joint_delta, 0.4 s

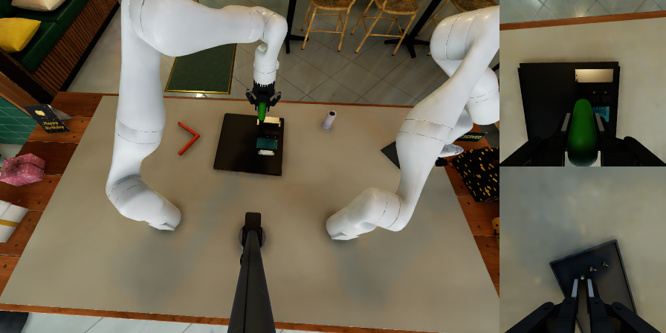R joints -18 52 49 102 -50 50 -75, 374 -683 28, 0 -1 -100, -24 97 -1, 10. L joints 40 38 2 76 0 65 -34, 489 -16 179, 2 -1 -100, -7 -100 0, 31. Camera -98 3 805, 45 2 -89, 5 -100 0

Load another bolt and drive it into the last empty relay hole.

R501500499502499498501490 L500502500507500490500490
